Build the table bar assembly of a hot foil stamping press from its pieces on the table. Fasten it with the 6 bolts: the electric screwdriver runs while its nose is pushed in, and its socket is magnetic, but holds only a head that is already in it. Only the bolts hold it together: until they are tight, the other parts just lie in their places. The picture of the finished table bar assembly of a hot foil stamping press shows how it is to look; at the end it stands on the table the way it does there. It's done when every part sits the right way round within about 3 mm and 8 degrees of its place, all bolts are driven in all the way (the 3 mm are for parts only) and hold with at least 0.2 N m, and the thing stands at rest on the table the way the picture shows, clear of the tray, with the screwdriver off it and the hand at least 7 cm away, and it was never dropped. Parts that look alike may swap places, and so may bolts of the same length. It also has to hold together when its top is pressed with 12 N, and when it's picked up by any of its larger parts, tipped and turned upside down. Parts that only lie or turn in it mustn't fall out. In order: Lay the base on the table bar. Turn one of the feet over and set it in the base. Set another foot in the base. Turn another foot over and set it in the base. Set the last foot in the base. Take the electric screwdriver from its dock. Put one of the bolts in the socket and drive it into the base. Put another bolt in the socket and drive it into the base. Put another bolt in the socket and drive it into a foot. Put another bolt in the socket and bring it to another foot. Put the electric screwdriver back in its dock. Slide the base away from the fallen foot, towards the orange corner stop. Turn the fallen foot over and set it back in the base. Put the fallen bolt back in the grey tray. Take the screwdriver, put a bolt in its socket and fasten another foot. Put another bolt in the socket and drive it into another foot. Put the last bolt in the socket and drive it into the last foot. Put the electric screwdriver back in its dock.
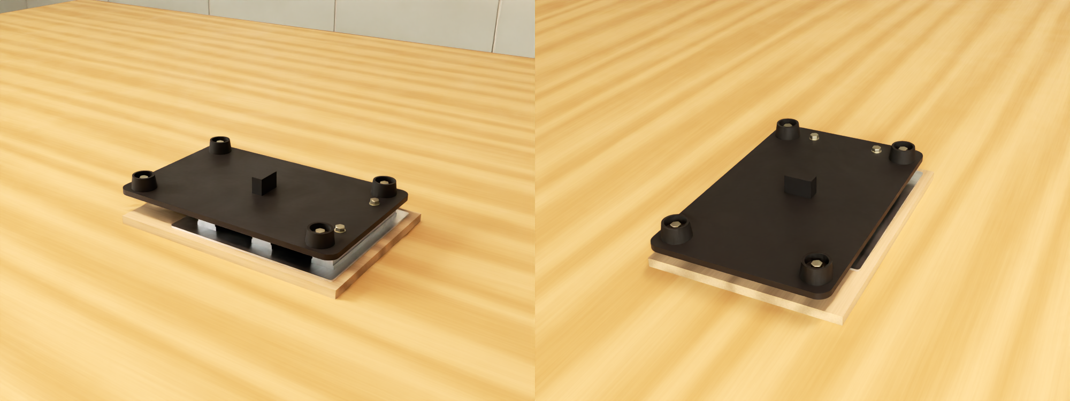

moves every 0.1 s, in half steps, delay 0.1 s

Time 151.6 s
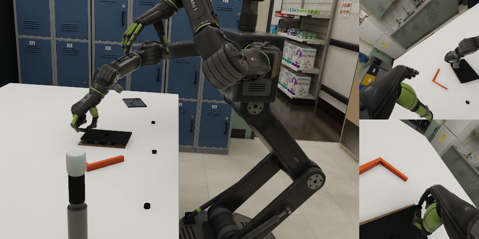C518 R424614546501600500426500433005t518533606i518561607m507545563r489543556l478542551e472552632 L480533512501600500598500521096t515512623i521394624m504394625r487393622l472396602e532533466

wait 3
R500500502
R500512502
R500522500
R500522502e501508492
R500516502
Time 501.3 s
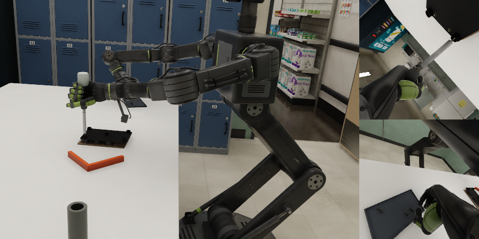C518 R447615677511599513579500439000t517536606i519558608m506544574r490540566l478539559e492560693 L412583535427505432567487427000t534435602i520462568m506463568r491468564l478470562e507554492

L498498500
L498498498
hold
L499498494
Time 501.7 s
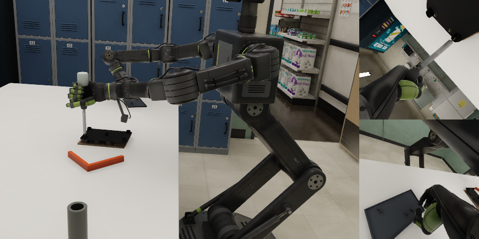C518 R447615677511599513579500439000t517536606i519558608m506544574r490540566l478539559e492560693 L411583535427506432567487427000t534435602i520462568m506463568r491468564l478470562e507554492

L503498493
L507498495
L508496499
L508498501
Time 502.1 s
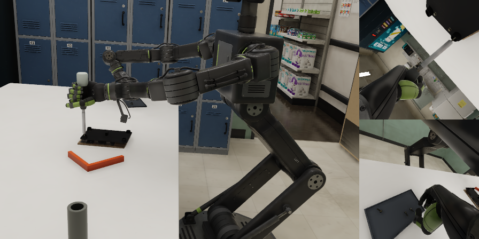C518 R447615677511599513579500439000t517536606i519558608m506544574r490540566l478539559e492560693 L411583535427506432567487427000t535435602i520462568m506463568r491468564l478470562e507554492

L504498501
L500496500m499494488
L498496500
hold
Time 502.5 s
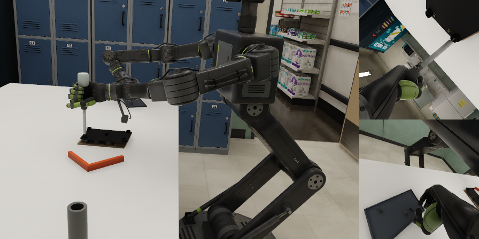C518 R447615677511599513579500439000t517536606i519558608m506544574r490540566l478539559e492560693 L411583535427505432567487427000t535435602i520462568m505463568r491468564l478470562e507554492

hold
Li501493486
Lm500494489
hold
Le547648516
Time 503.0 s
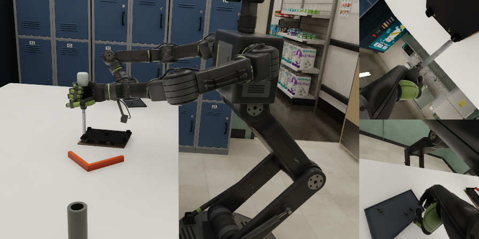C518 R447615677511599513579500439000t517536606i519558608m506544574r490540566l478539559e492560693 L411583535427505432567487427000t535435602i520462568m505463568r491468564l478470562e507554492

Lt500496498
L503504481m501494489
L500498486l499489487
L501498496
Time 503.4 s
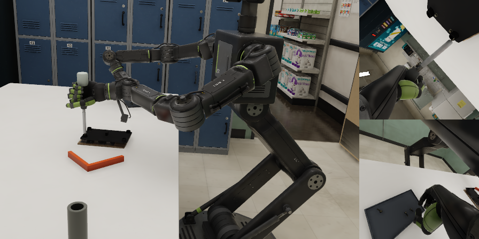C518 R447615677511599513579500439000t517536606i519558608m506544574r490540566l478539559e492560693 L411583535427506432567487427000t535435602i520462568m506463568r491468564l478470562e513573494

L503498495
L506498497
Li502493487
L504498501t499497497
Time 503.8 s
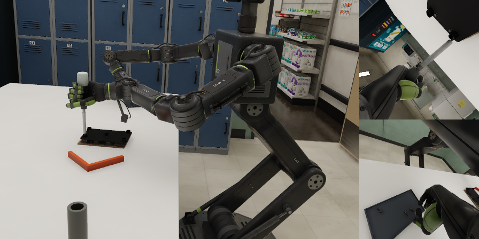C518 R447615677511599513579500439000t517536606i519558608m506544574r490540566l478539559e492560693 L411583535427506432567487427000t535435602i520462568m506463568r491468564l478470562e513573494

Lm500494489
L500498502i501493487
L498496500
L498496498
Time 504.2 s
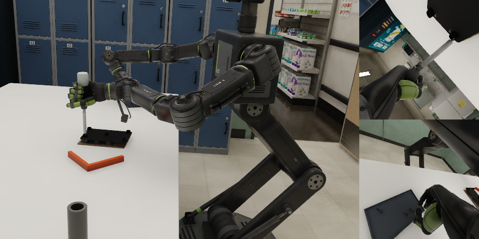C518 R447615677511599513579500439000t517536606i519558608m506544574r490540566l478539559e492560693 L411583535427506432567487427000t535434601i520462568m506463568r491468564l478470562e513573494

L499496496
L501496494
L505496493t498497499
L507496495
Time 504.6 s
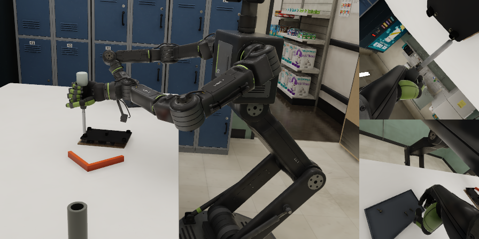C518 R447615677511599513579500439000t517536606i519558608m506544574r490540566l478539559e492560693 L411583535427506432567487427000t535434601i520462568m506463568r491468564l478470562e513573494

L508498499
L506498501
L503498504t499497498
L501498504
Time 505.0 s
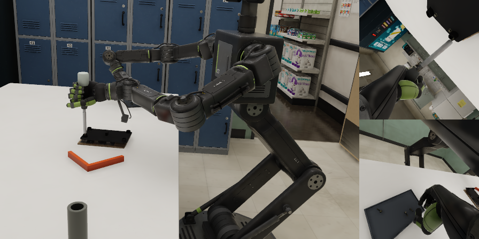C518 R447615677511599513579500439000t517536606i519558608m506544574r490540566l478539559e492560693 L412583535427506432567487427000t535435602i520462568m506463568r491468564l478470562e513573494

L498496502m499494489
L496496499
L497496494
L501498492
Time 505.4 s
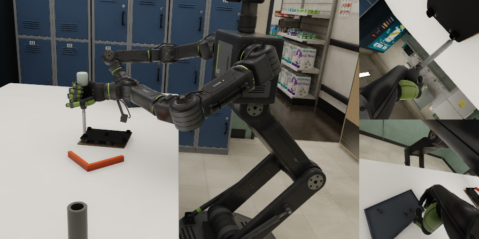C518 R447615677511599513579500439000t517536606i519558608m506544574r490540566l478539559e492560693 L411583535427506432567487427000t535435602i520462568m505463568r491468564l478470562e513573494

L505498491m500494489
L507498493
L510498497
L508498501
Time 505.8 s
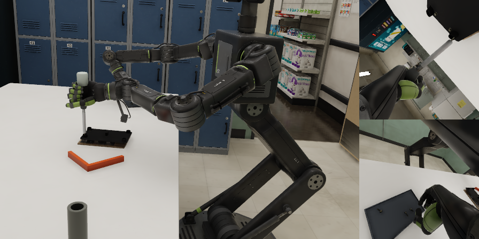C518 R447615677511599513579500439000t517536606i519558608m506544574r490540566l478539559e492560693 L411583535427506432567488427000t535435602i520462568m505463568r491468564l478470562e513573494

L505498503
L500498502
L498498498m501494489
L500496498
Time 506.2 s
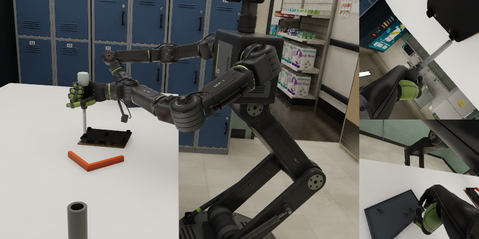C518 R447615677511599513579500439000t517536606i519558608m506544574r490540566l478539559e492560693 L411583535427506432567487427000t535435602i520462568m505463568r491468564l478470562e513573494

hold
hold
hold
hold
